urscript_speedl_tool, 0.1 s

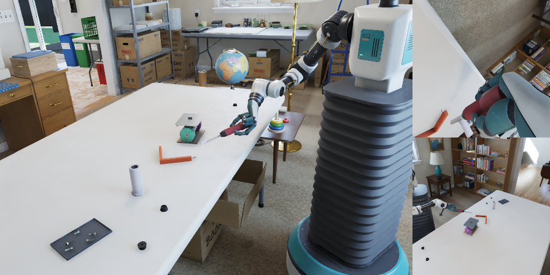R 98 577 1301, -89 32 -31, 45 57 -69, 23, tips 16 31 124, 24 68 125, 7 70 125, -10 43 56, -22 42 51. Base. Camera 682, -2 43 90, 100 4 0

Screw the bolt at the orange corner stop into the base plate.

speedl(in_tool([0.074, 0.051, 0.024, 0.00, 0.00, 0.00]), a=5)
rq_move(233)
set_thumb([0.000, 0.000, 0.000])
set_index([0.000, 0.000, 0.000])
set_middle([0.000, 0.000, 0.000])
set_ring([0.000, 0.000, 0.000])
set_little([0.000, 0.000, 0.000])
set_base([0.000, 0.000, 0.00])
